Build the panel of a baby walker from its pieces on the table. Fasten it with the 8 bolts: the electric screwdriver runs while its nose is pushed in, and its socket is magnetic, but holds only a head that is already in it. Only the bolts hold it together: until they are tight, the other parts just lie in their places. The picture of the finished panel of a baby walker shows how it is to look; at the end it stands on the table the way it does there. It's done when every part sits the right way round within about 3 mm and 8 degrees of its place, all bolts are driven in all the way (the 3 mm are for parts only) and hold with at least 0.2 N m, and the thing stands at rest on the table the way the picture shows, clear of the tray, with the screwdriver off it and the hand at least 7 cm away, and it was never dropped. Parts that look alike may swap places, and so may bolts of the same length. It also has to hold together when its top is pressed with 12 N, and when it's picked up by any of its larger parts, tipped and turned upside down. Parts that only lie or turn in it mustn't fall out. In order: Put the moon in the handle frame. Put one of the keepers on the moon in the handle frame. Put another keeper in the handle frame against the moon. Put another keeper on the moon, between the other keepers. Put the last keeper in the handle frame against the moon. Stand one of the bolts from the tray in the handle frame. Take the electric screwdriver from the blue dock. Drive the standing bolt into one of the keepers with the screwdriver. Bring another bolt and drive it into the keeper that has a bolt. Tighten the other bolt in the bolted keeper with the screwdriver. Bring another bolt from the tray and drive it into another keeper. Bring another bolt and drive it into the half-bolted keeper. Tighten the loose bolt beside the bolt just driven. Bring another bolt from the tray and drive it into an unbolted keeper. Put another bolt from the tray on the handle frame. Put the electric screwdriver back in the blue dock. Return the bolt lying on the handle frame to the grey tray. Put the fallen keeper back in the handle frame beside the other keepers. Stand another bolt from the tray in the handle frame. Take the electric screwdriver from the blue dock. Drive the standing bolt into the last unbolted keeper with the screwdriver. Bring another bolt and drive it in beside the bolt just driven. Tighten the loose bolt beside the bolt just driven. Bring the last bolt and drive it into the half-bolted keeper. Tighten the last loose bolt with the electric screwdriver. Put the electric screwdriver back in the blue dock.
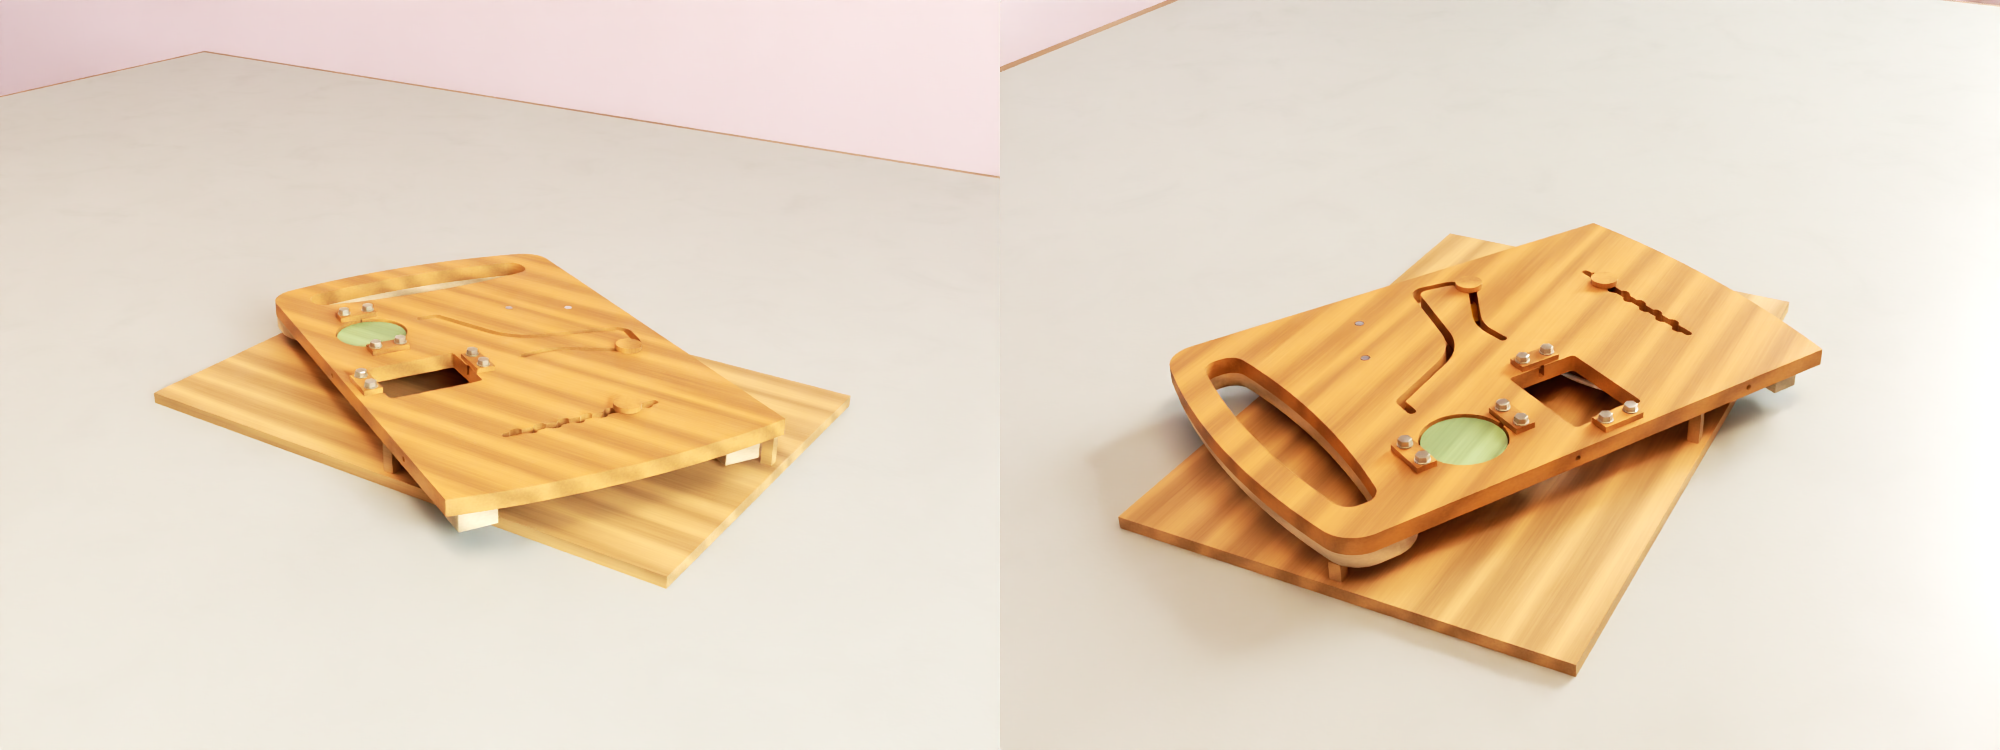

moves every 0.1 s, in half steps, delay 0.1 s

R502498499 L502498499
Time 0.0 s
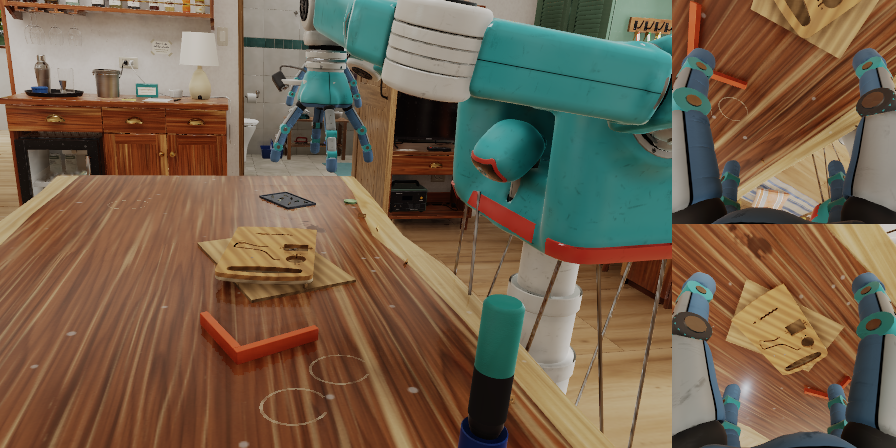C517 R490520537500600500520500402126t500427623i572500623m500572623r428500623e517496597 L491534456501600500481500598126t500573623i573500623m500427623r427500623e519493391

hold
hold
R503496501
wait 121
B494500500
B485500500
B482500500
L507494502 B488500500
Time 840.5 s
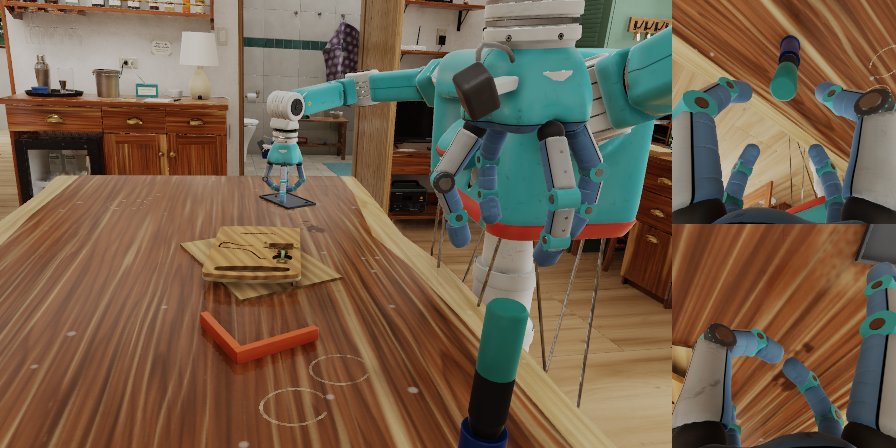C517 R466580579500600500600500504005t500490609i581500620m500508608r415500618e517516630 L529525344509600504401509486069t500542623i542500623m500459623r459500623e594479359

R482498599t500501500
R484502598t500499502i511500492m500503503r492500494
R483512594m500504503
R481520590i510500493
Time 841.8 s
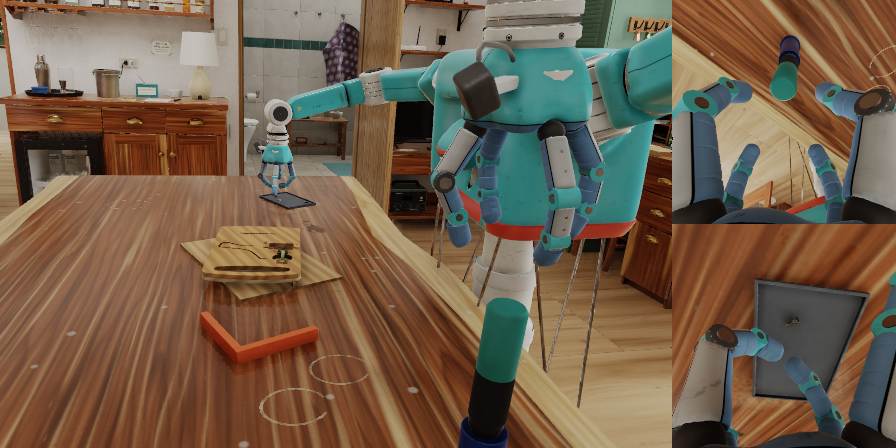C517 R457589623500600500600500502007t500490611i596500609m500511611r407500612e526515636 L529525344509600504401509486069t500542623i542500623m500459623r459500623e594479359

hold
hold
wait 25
R501498502
R500504506
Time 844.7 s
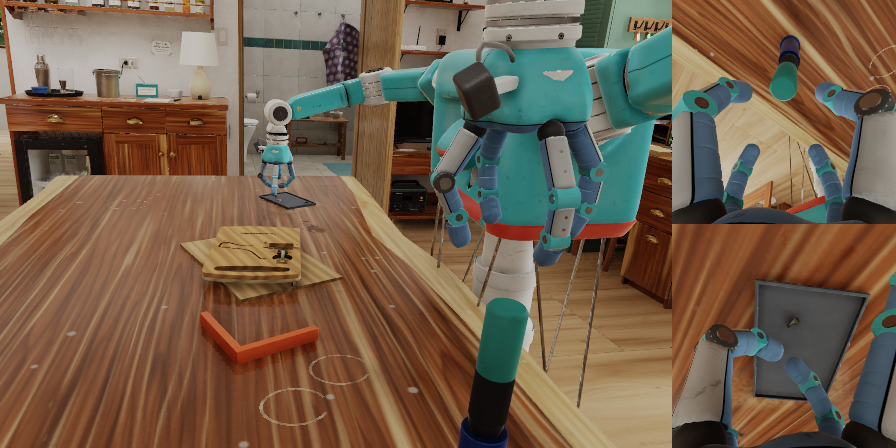C517 R457589623500600500600500502007t500490611i596500609m500511611r408500612e526516636 L529525344509600504401509486069t500542623i542500623m500459623r459500623e594479359

R499514509
R496522514
R497526516500498500500
R499524509
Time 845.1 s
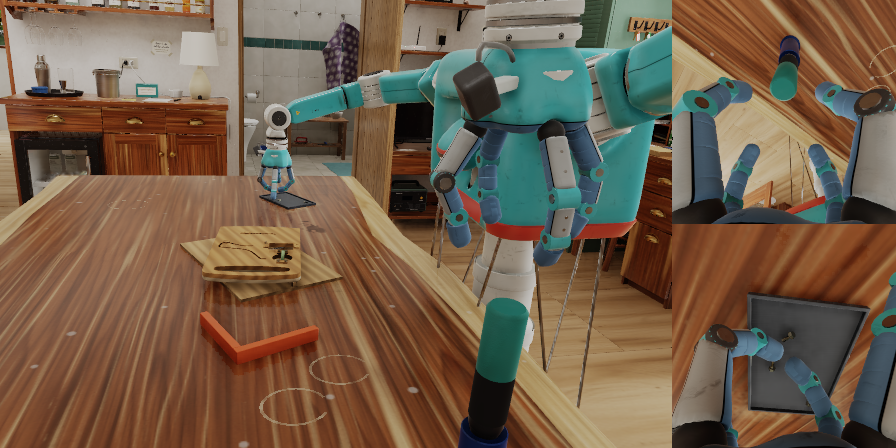C517 R457593626500600500600500502007t500490611i596500609m500511611r408500612e525517636 L529525344509600504401509486069t500542623i542500623m500459623r459500623e594479359

R501518502
R502510499
R502506499
R503504501
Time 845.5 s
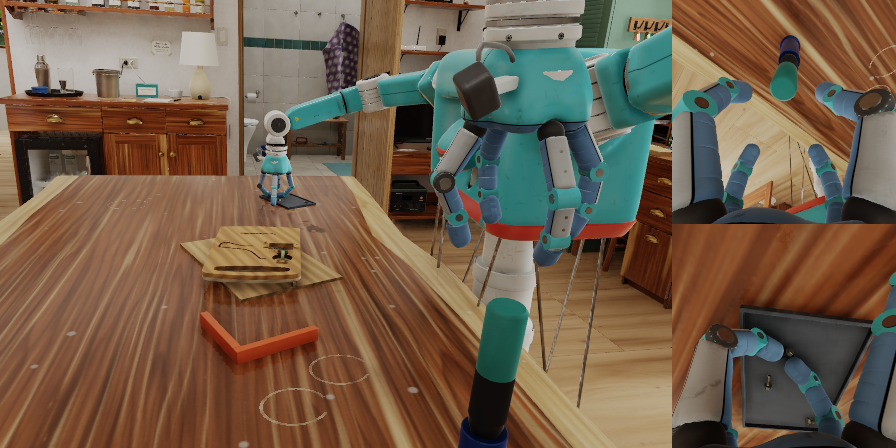C517 R457597626500600500600500503007t500490611i596500609m500511611r408500612e525520635 L529525344509600504401509486069t500542623i542500623m500459623r459500623e594479359

R503504501
hold
Rt500499501
hold
Rm500501502
Rt500498502
hold
Rt500504501m500496501
hold
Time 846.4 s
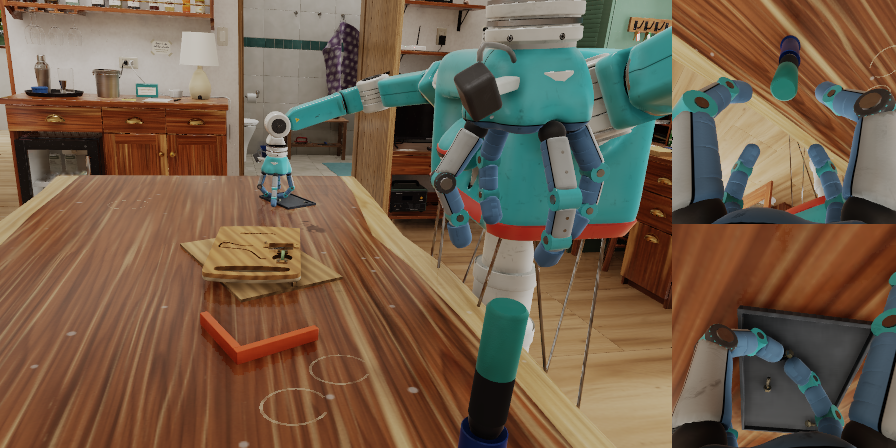C517 R457598626499600500600501503007t500490610i596500609m500510610r408500612e525520635 L529525344509600504401509486069t500542623i542500623m500459623r459500623e594479359

R501502502t500504501m500496501
Rt500504501m500496501
Rt500500499m500499499
Rt500502497i498500502m500496496r498500499
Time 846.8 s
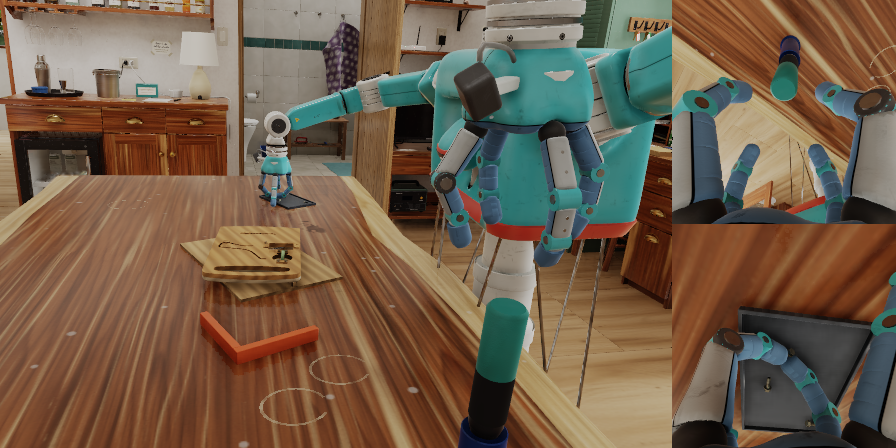C517 R456598626499600500600501503000t500494611i596500609m500506611r408500612e525520635 L529525344509600504401509486069t500542623i542500623m500459623r459500623e594479359

Ri495500504r501500501
Rt500503499i494500505m500495498r503500502
Ri494500504m500496498r504500503
R502494499t500502500i495500504m500497499
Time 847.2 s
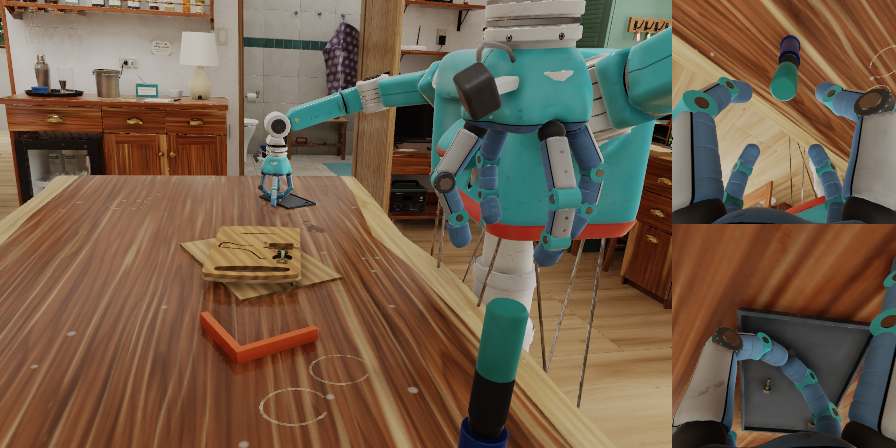C517 R457598626500600500600500503000t500494610i591500613m500506610r409500613e525520635 L529525344509600504401509486069t500542623i542500623m500459623r459500623e594479359

R502488499r504500503
R503480501t500501500i497500502m500498500r503500502
R503472501i502500498r501500500
R502476499m500499499r499500499
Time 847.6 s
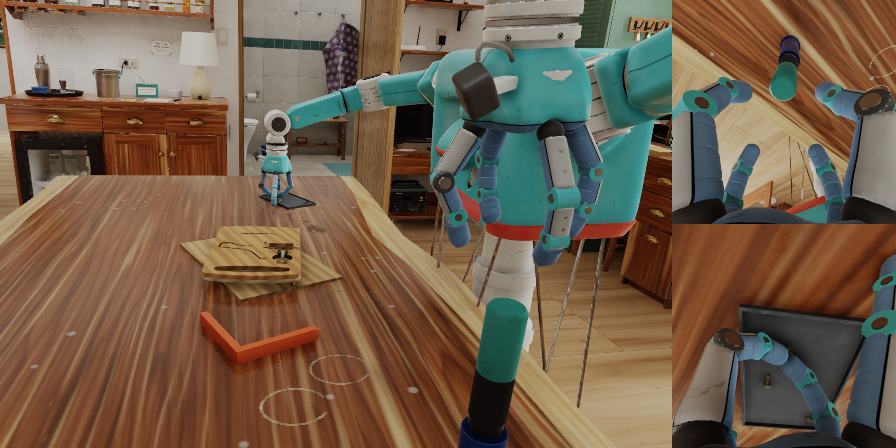C517 R457596626500600500600500503000t500494611i587500616m500506611r412500616e525519635 L528525345509600504401509486069t500542623i542500623m500459623r459500623e594479359

R500484500t500502499i502500499m500498499
Rr498500499
Ri499500500
Ri502500498m500497498
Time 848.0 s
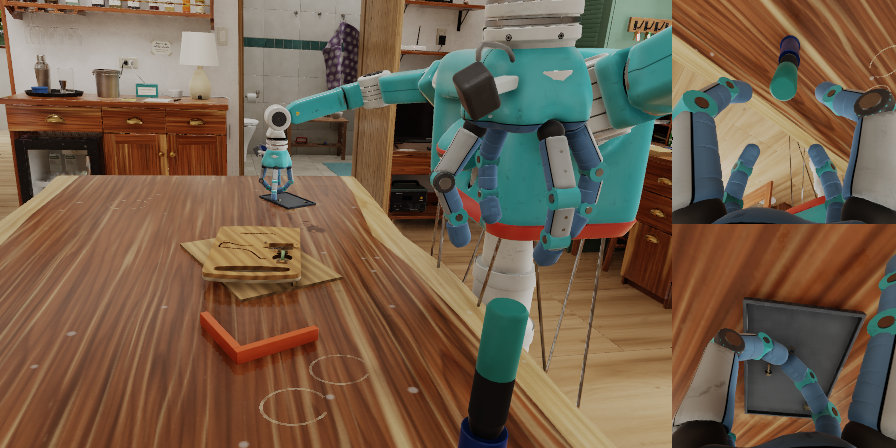C517 R457593626500600500600500503000t500495611i590500614m500506611r411500614e526518636 L528525344509600504401509486069t500542623i542500623m500459623r459500623e594479359

hold
Rr499500499
hold
hold
hold
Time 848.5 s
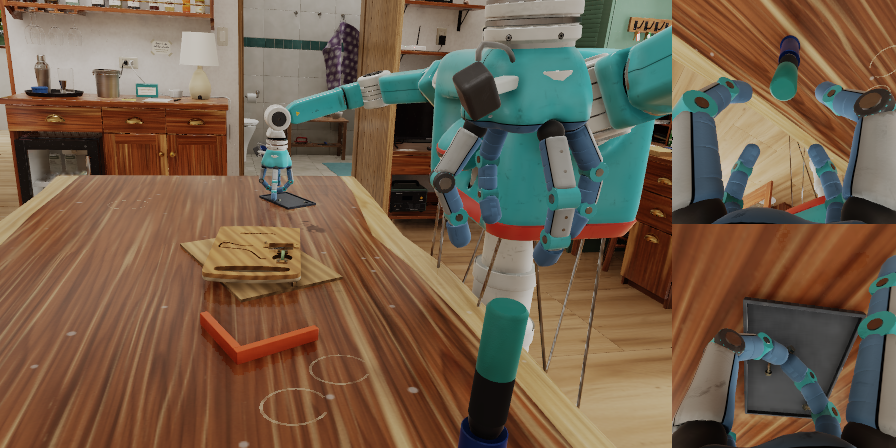C517 R457593626500600500600500503000t500495611i588500615m500506611r410500613e526518636 L529525344509600504401509486069t500542623i542500623m500459623r459500623e594479359

hold
Rr501500500
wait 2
R501494497
R502486487
R502476474500498500500
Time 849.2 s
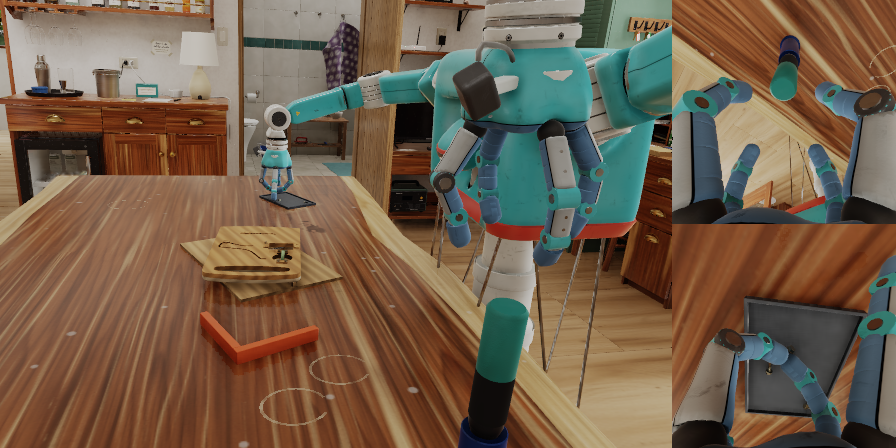C517 R457593626500600500600500503000t500495611i588500615m500506611r411500613e526518636 L529525345509600504401509486069t500542623i542500623m500459623r459500623e594479359

R501466460500496500500
R502462449500494500500
R502462442500494500500
R501464441500494500500
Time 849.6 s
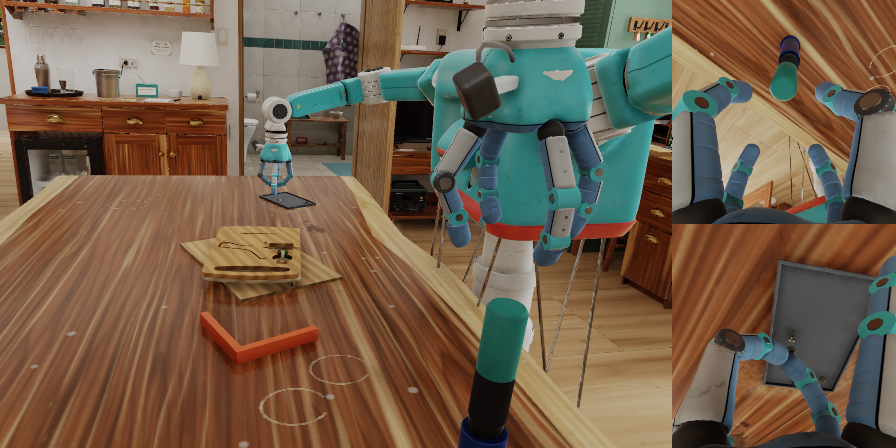C517 R457585615500600500600500507000t500495611i588500615m500506611r411500613e525514635 L529525344509600504401509486069t500542623i542500623m500459623r459500623e594479359

R503470438500494500500
R502476436499494498500
R501486434499492498500
R503492432500492500500
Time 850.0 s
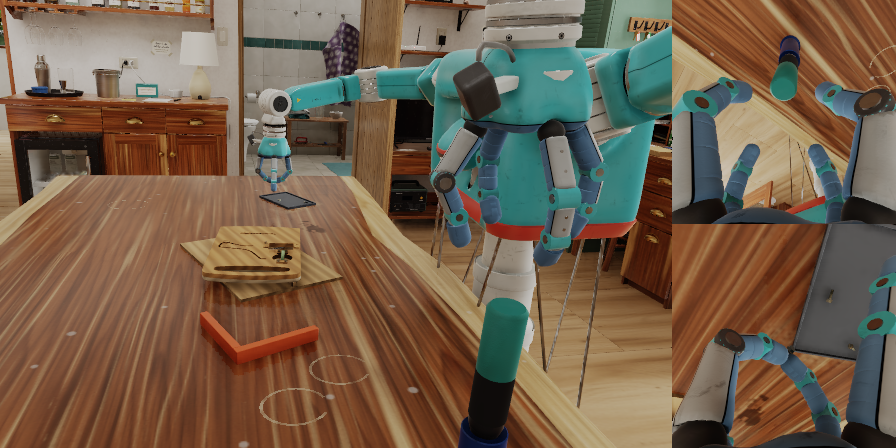C517 R457581602500600500599500511000t500495611i588500615m500506611r411500613e522514634 L529525344509600504401509486069t500542623i542500623m500459623r459500623e594479359

R503496434500492500500
R503496434498492501500
R503498432498490501500
R503498432500490500500e470506474
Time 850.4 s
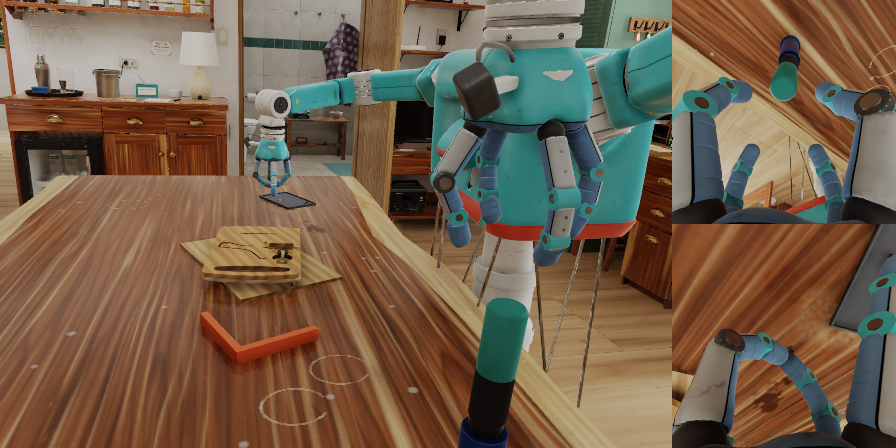C517 R458581586500600500598500518000t500495611i588500615m500506611r411500613e516517628 L529525344509600504401509486069t500542623i542500623m500459623r459500623e594479359

R505496431500492500500
R507494432500492500500
R505496433500492500500
R501496434500492500500
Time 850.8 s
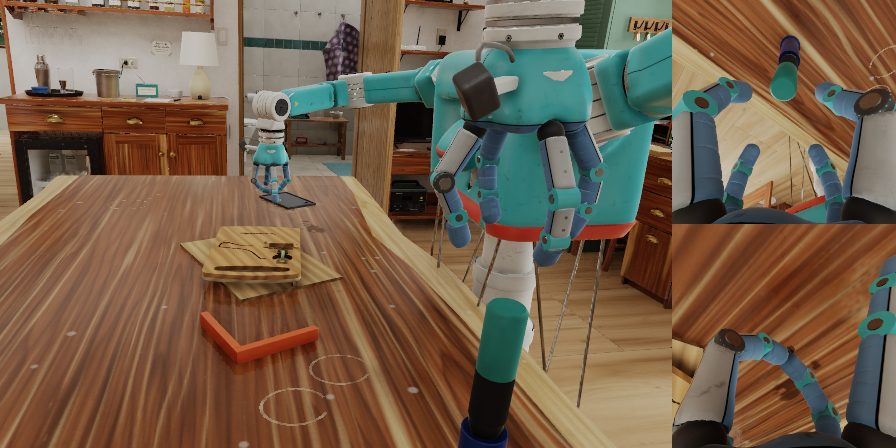C517 R458580573500600500597500524000t500495611i588500615m500506611r411500613e511518624 L529525344509600504401509486069t500542623i542500623m500459623r459500623e594479359

R501498434500492500500
R501498434500492500500
R502496436500492500500
R503494434500492500500
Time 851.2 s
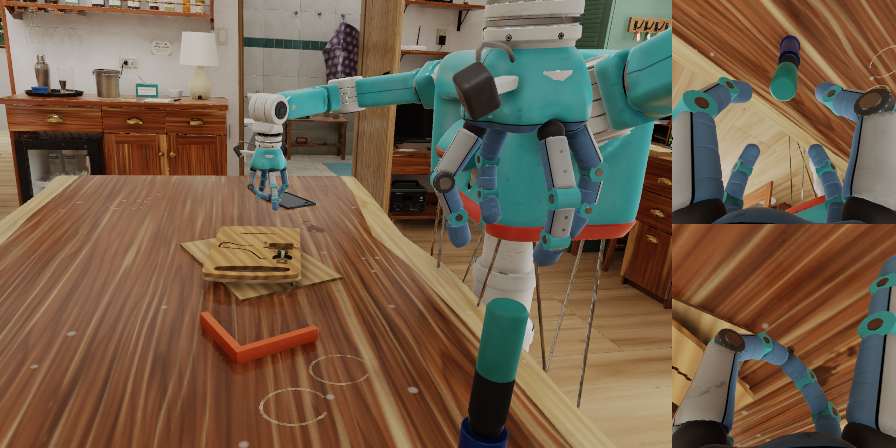C517 R459581558500600500595500530000t500495611i588500615m500506611r411500613e504521615 L529525344509600504401509486069t500542623i542500623m500459623r459500623e594479359

R505496433498492501500
R505496431498490501500
R505496433500490500500
R503496434500492500500
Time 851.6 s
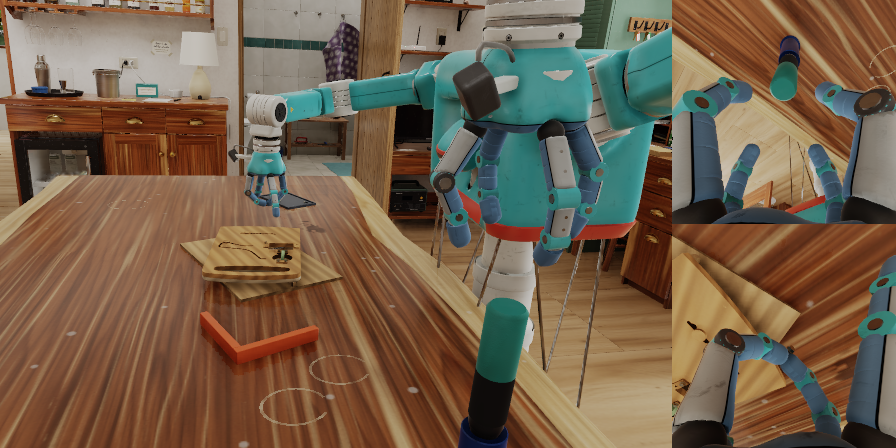C517 R459580541500600500593500537000t500495611i588500615m500506611r411500613e497523603 L529525345509600504401509486069t500542623i542500623m500459623r459500623e594479359

R503496432500492500500
R504494429500492500500
R505496431501492502500
R505498431501492502500
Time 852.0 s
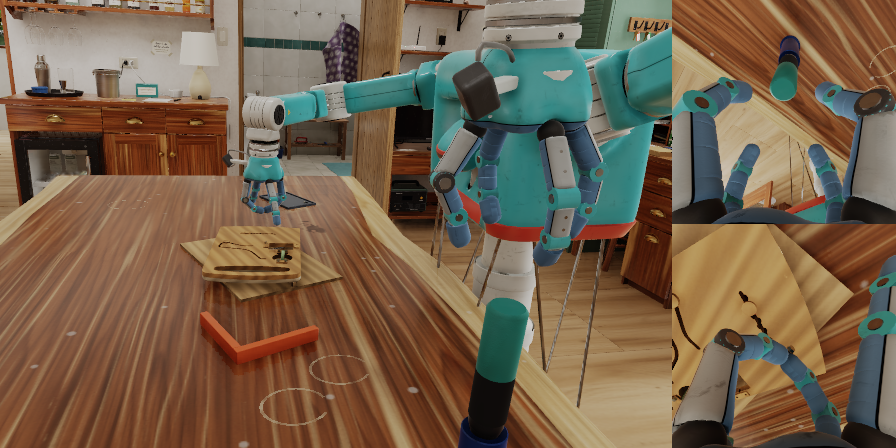C517 R460580526500600500590500543000t500495611i588500615m500506611r411500613e493524590 L528525344509600504401509486069t500542623i542500623m500459623r459500623e594479359

R503498434500492500500
R503500434498492501500
R503504434498492501500
R504506436500494500500
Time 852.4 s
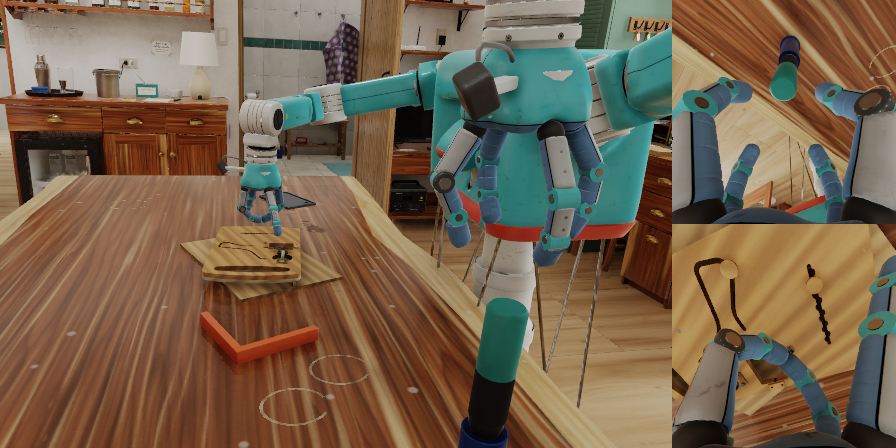C517 R460581513500600500588500548000t500495611i588500615m500506611r411500613e491525580 L528525344509600504401509486069t500542623i542500623m500459623r459500623e594479359

R503510438500494500500
R502512442
R501512451499496503500
R501510460
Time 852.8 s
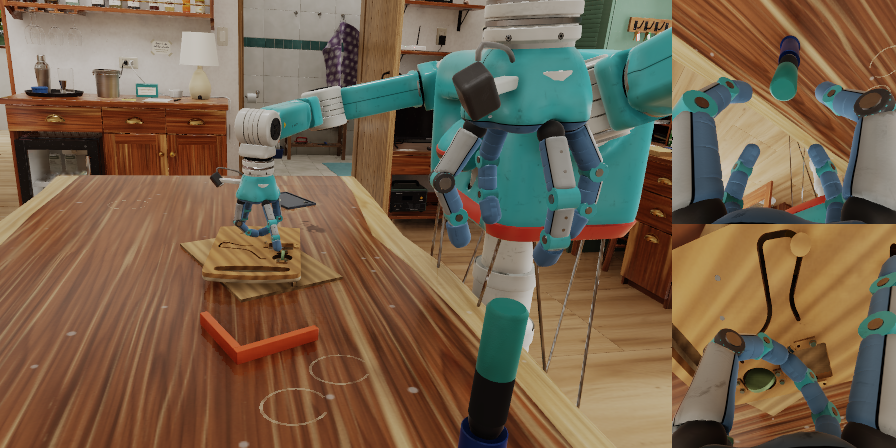C517 R461584499500600500586500551000t500495611i588500615m500506611r411500613e490526567 L528525344509600504401509486069t500542623i542500623m500459623r459500623e594479359

R502508468500498500500t500502498
R502504474
R503502482
R501498491m500498499
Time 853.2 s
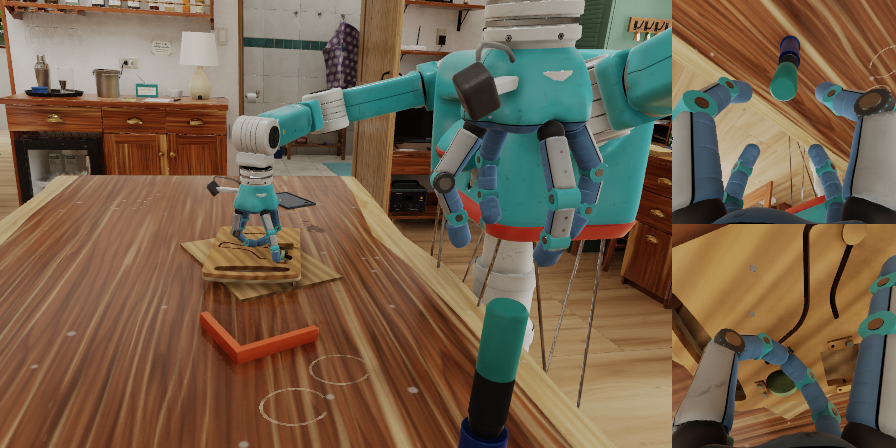C517 R461587492500600500585500552000t500495611i588500615m500506611r411500613e491527558 L528525344509600504401509486069t500542623i542500623m500459623r459500623e594479359

hold
R502496499
hold
hold
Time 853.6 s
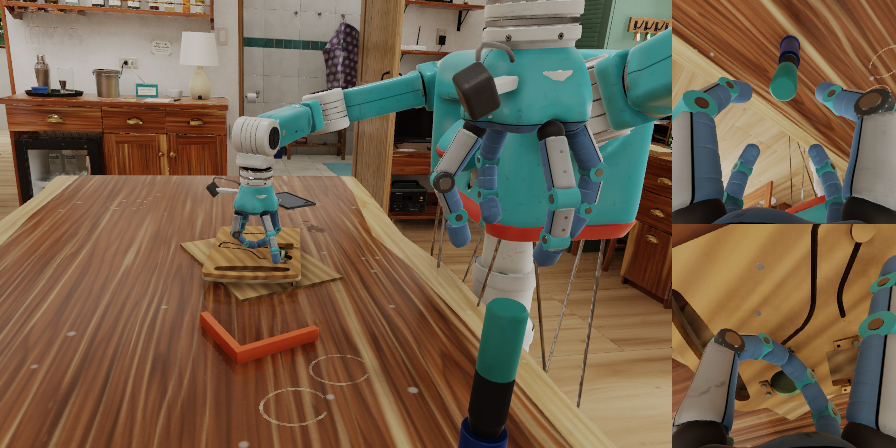C517 R461587492500600500585500552000t500495611i589500615m500506611r411500613e491527558 L528525344509600504401509486069t500542623i542500623m500459623r459500623e594479359

R500496500500498500500
hold
hold
hold
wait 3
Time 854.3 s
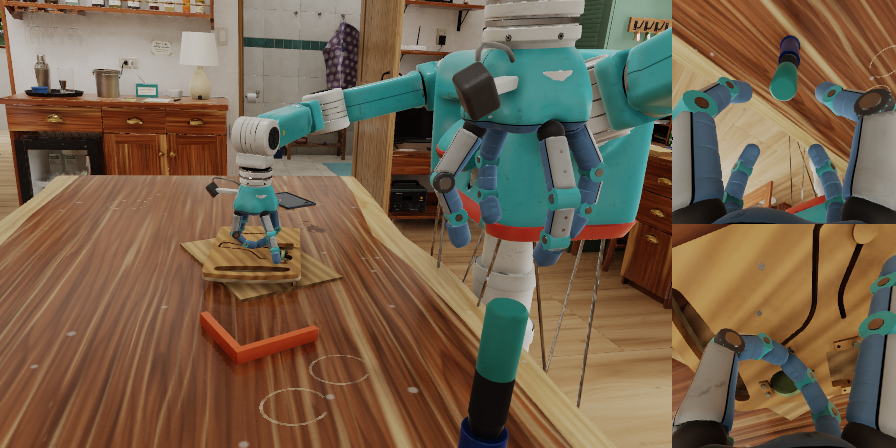C517 R461587492500600500585500553000t500495611i589500615m500506611r411500613e491526557 L528525344509600504401509486069t500542623i542500623m500459623r459500623e594479359

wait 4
R502498499
R502502499
R501504497
R501502497t500501499m500497498
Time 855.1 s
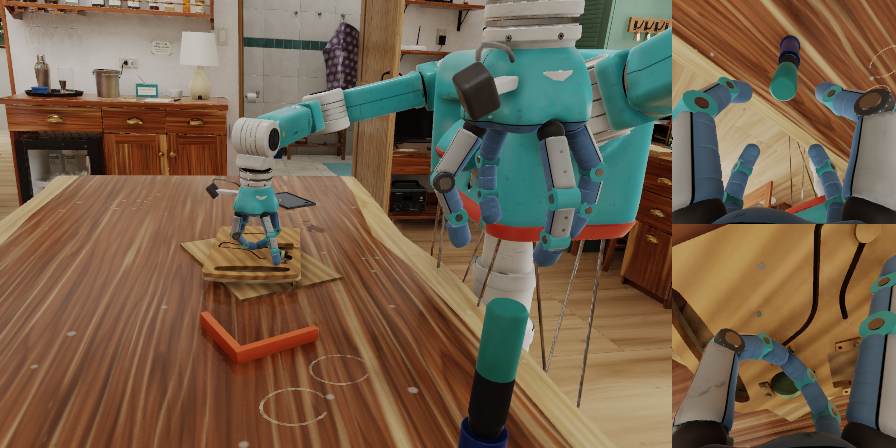C517 R461587492500600500585500553000t500495611i589500615m500506611r411500613e491527557 L528525344509600504401509486069t500542623i542500623m500459623r459500623e594479359

R502502499
R501502502
R501502502
hold
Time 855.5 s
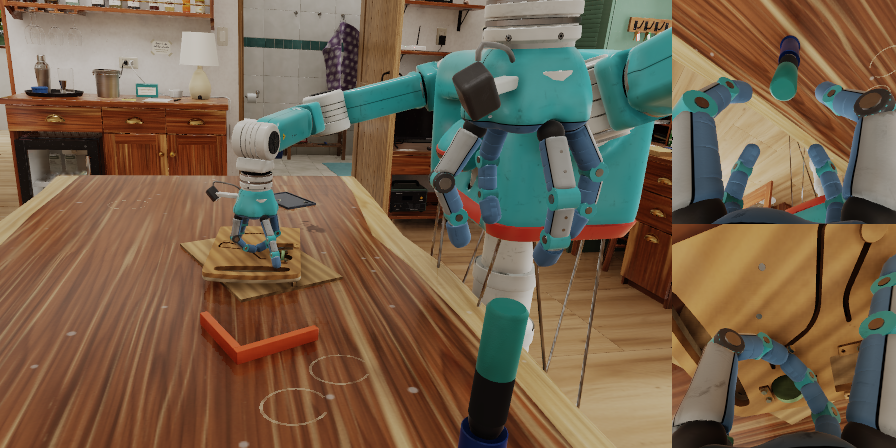C517 R461588492500600500585500553000t500494611i589500615m500506611r411500613e491527557 L528525344509600504401509486069t500542623i542500623m500459623r459500623e594479359

hold
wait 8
R501498502i504500497m500498499r499500500
R501500502
Rm500499499r499500499
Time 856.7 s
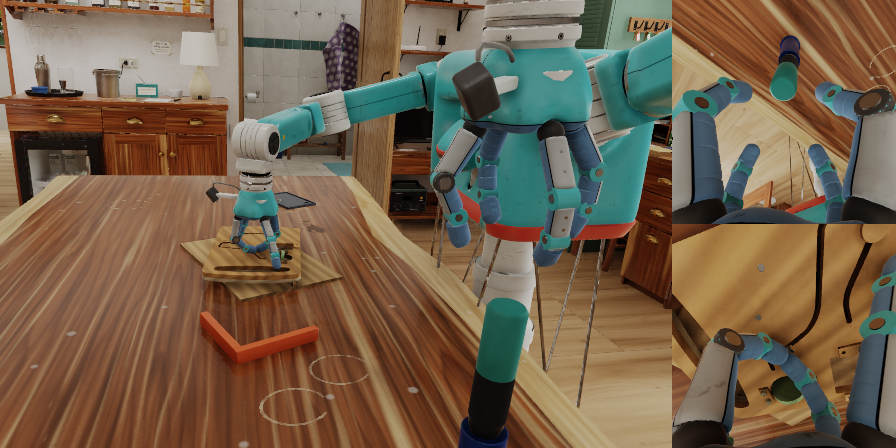C517 R461589492500600500585500553000t500494611i589500614m500506611r410500613e491528557 L528525344509600504401509486069t500542623i542500623m500459623r459500623e594479359

R502498499r499500499
Ri502500498
Rr498500499
hold
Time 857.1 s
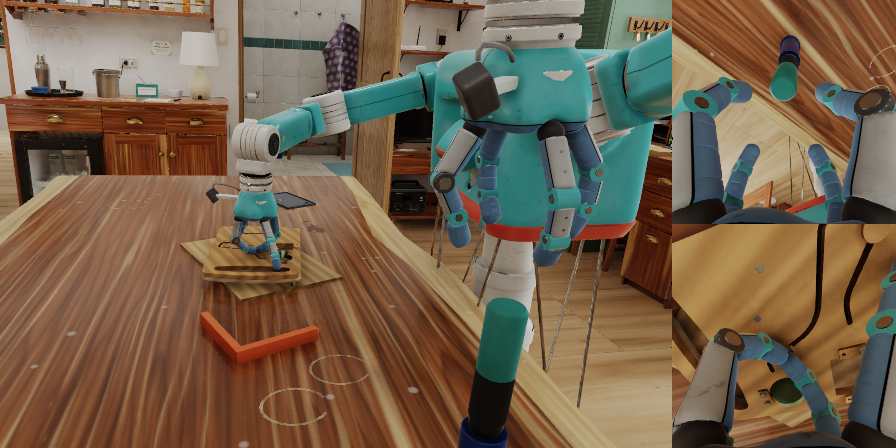C517 R461589492500600500585500553000t500495611i593500612m500506611r409500612e492528557 L528525344509600504401509486069t500542623i542500623m500459623r459500623e594479359

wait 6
Rt500501500i501500499m500499500
Rt500499500i501500500m500501500
Rt500498500m500502500
Rt500497500i501500499m500503500
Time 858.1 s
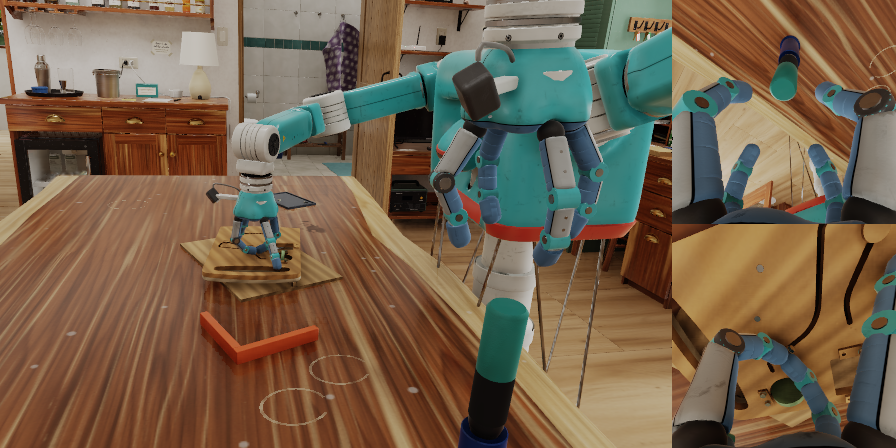C517 R461589492500600500585500553000t500495611i590500614m500506611r408500612e492528557 L528525344509600504401509486069t500542623i542500623m500459623r459500623e594479359

Ri503500498r498500498
Ri504500497r497500498
Ri504500497
Rr498500498
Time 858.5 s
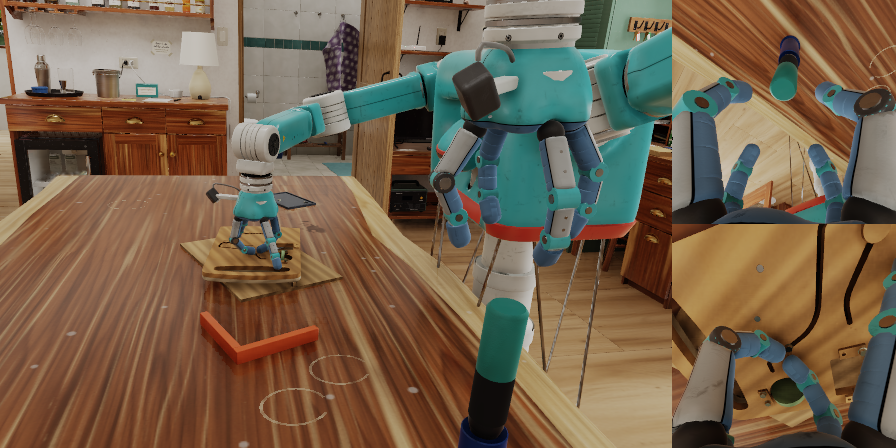C517 R461589492500600500585500553003t500492611i594500611m500509611r406500610e492528557 L528525344509600504401509486069t500542623i542500623m500459623r459500623e594479359

Ri502500498r499500499
hold
Ri502500498r499500499
hold
Ri503500497
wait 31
R503494501t500498500m500502500 L503498501
R503480508 L503512501498500507500
R501464521 L504526501496498512500
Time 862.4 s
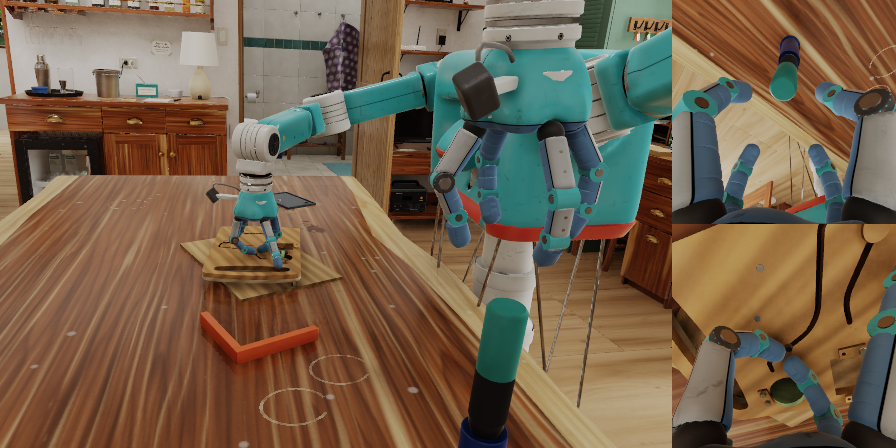C517 R461589492500600500585500553004t500491611i594500610m500509611r404500608e492528557 L528525345509600504401509486069t500542623i542500623m500459623r459500623e594479359

R502460552 L506526500496498512500
R505464585498500501500 L504518501497498509500
R506476601498498501500 L501508502497500505500
R506488601498498501500 L501500502
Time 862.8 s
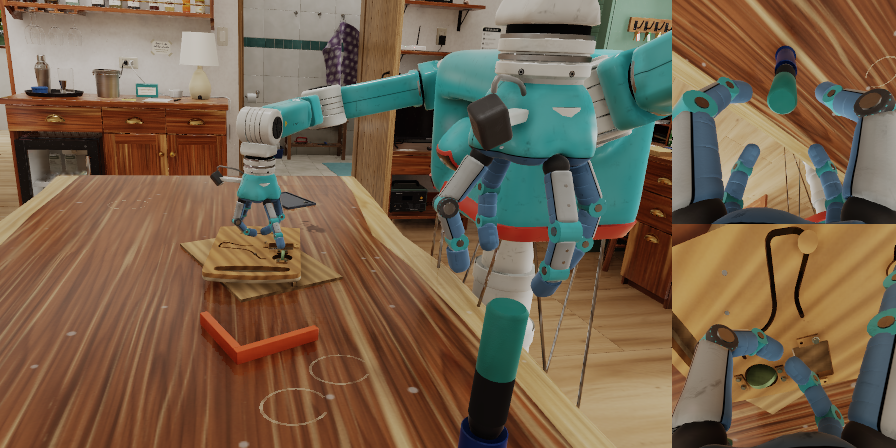C517 R461582506499600499585501553007t500490611i594500610m500511611r404500608e490524576 L529531345500600501401500485069t500542623i542500623m500459623r459500623e600478360

R505492599499498503500
R504494602499498503500
R502494602498498501500
R502494602498498501500
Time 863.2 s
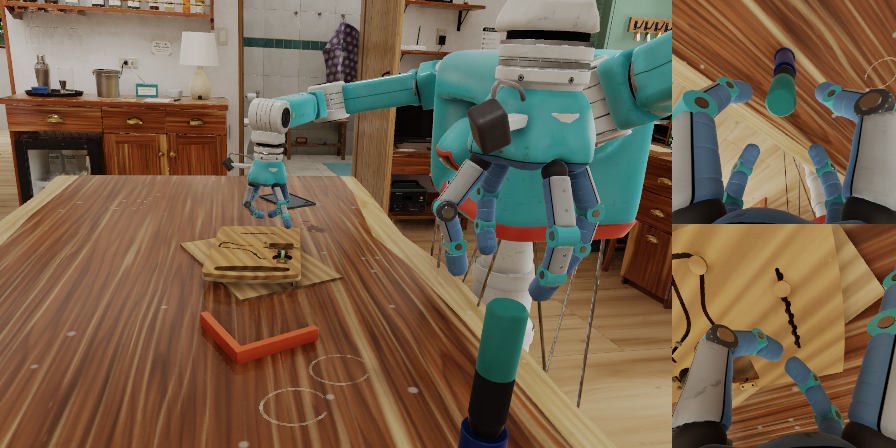C517 R462581525497600498584503554007t500490611i594500610m500511611r404500608e493524592 L529531345500600500401500485069t500542623i542500623m500459623r459500623e600478361

R504494602496498501500
R505496604
R501498605499498503500
R498498602499498503500
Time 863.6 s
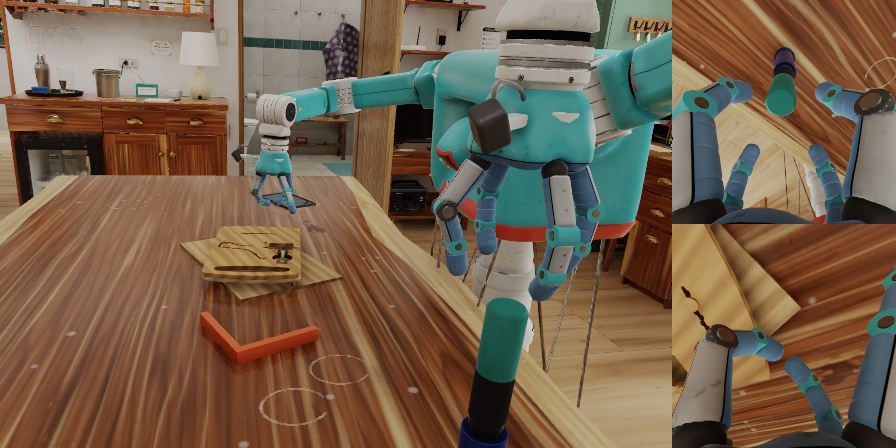C517 R462580548497600495583505555007t500490611i594500610m500511611r404500608e502521612 L529531345500600500401500485069t500542623i542500623m500459623r459500623e600478360

R498498604499498503500
R500496603497498503500
R500496603
R498496604498498501500
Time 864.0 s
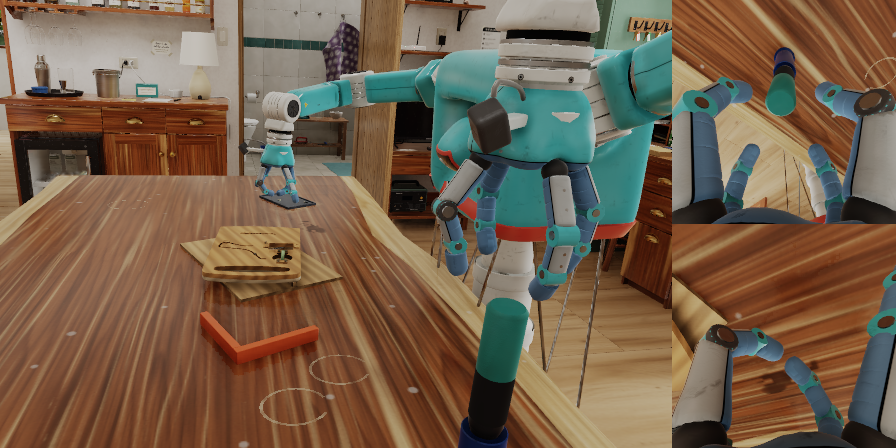C517 R462580574494600493582509557007t500490611i594500610m500511611r404500608e517515630 L529531345500600500401500485069t500542623i542500623m500459623r459500623e600478360

R500496603499498503500
R505500604499500503500
R506510601499500503500
R504522600499498503500
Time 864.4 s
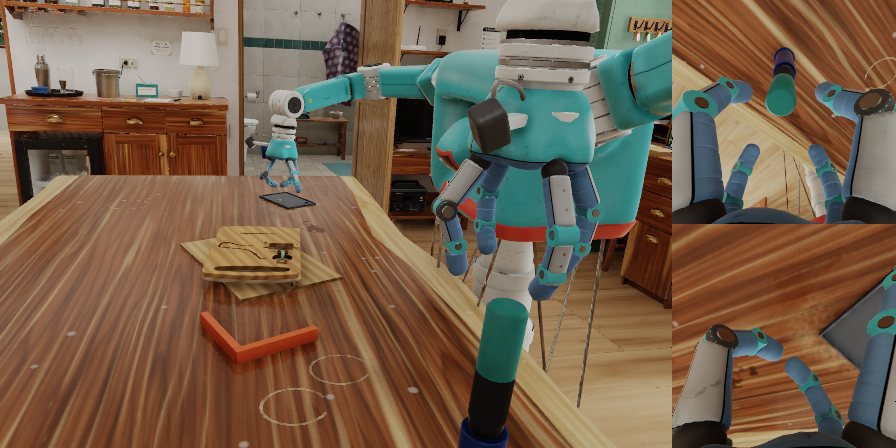C517 R462581594493599492581510557007t500490611i594500610m500511611r404500608e525512636 L529531345500600500401500485069t500542623i542500623m500459623r459500623e600478360

R502530590498498501500
R503532573
R502524552
R502514531501500502500
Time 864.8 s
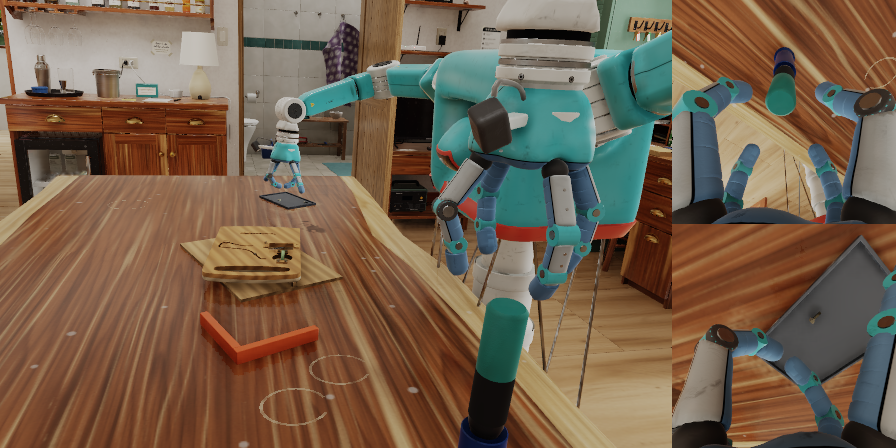C517 R463587613493599491581511558007t500490611i594500610m500511611r404500608e532511640 L529531345500600500401500485069t500542623i542500623m500459623r459500623e600478360

R502504514
hold
hold
R500498500
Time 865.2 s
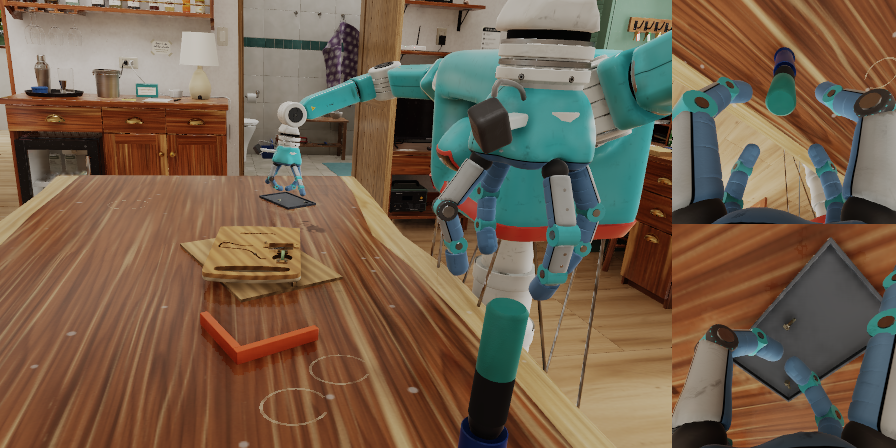C517 R463589617492599491581512558007t500490611i594500610m500511611r404500608e533512640 L529531345500600500401500485069t500542623i542500623m500459623r459500623e600478361

hold
hold
R502496499
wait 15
L501500497t500504500i504500500m500495500r496500500
L502512493504500501500
L503530489509500501500t500504500i504500500r495500500
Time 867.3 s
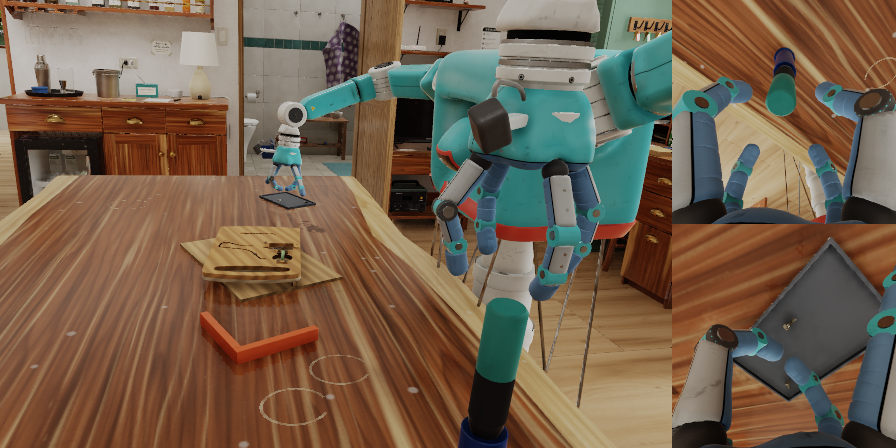C517 R463590617492599491581512558007t500490611i594500610m500511611r404500608e533512640 L529532344500600500401500485071t500542623i542500623m500458623r458500623e600478360

L504548492r497500500
L503558497504500501500
L503562501t500501500m500499500
L501560502
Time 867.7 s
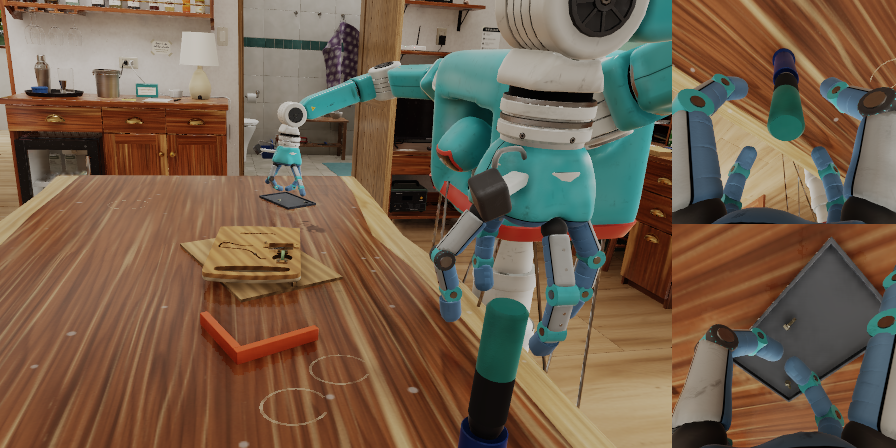C517 R463590617492599491581512558007t500490611i594500610m500511611r404500608e533512640 L529544343500600506401500485078t500546623i546500623m500454623r454500623e598478360

L499554504
L499544504
L501530502
L502516499
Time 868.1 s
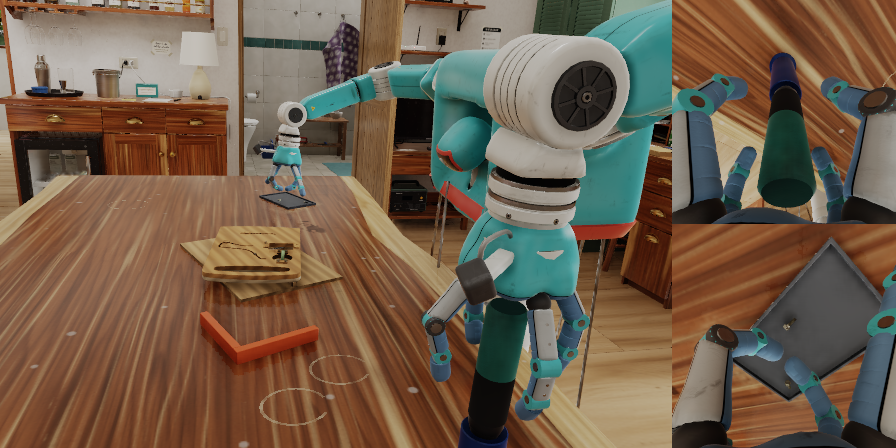C517 R463590617492599491581512558007t500490611i594500610m500511611r404500608e533512640 L529555344500600506401500485079t500547623i546500623m500454623r454500623e596480359

hold
L501498502
hold
hold
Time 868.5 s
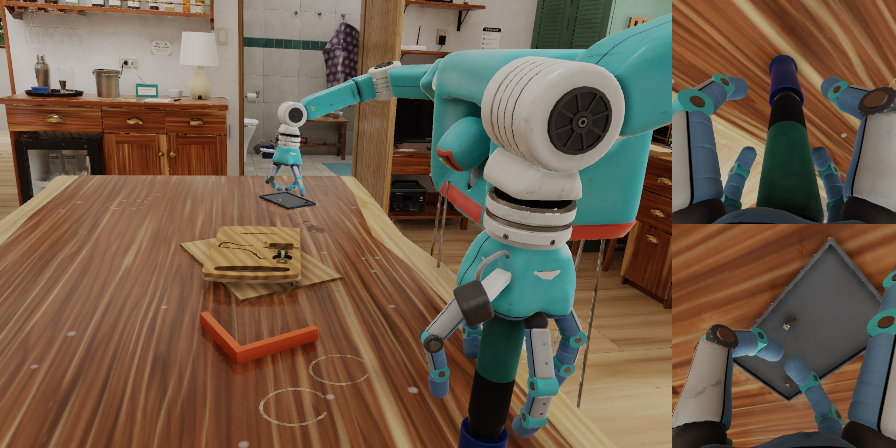C517 R463590617492599491581512558007t500490611i594500610m500511611r404500608e533512640 L529557344499600506401500485079t500547623i546500623m500454623r454500623e596480359

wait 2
L502498499
L500502500
L500504500
L502504499
